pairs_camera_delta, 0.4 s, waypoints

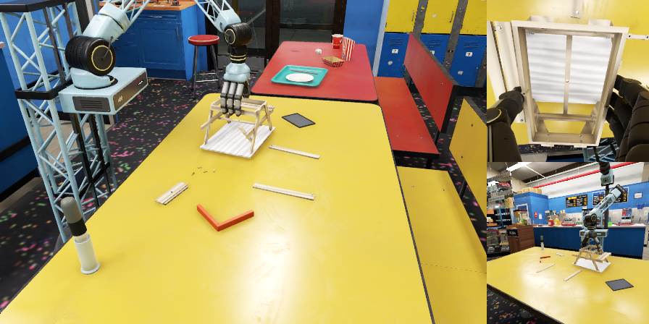R -19 -243 1563, 1 87 50, -39 46 -80, 128, tips 0 -79 177, 30 73 179, 0 73 178, -30 73 178. Base. Camera 729, -1 -87 -49

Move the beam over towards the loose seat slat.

position x=+1 y=-25 z=-15 rotation rx=+0.1 ry=+0.0 rz=-0.1 grip=-15 thumb thumb_x=+0 thumb_y=+10 thumb_z=+2 index index_x=+0 index_y=-6 index_z=+1 middle middle_x=+0 middle_y=-6 middle_z=+1 ring ring_x=+0 ring_y=-6 ring_z=+1 | base forward=+0 left=+0 turn_left=+0.0
